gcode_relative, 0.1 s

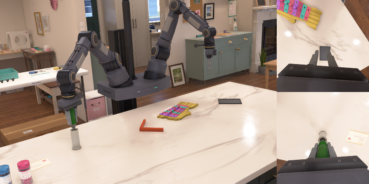R 422 -639 907, -1 1 -100, 35 -94 -1, 29. L 403 338 1009, 1 0 -100, -65 76 -1, 30. Base. Camera 1759 -1112 1434, -80 52 -28, 56 83 -7

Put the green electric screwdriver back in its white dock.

T1 G91 G1 X0.1 Y0.1 Z-4.4 A0.0 B0.0 C0.0 S0.0
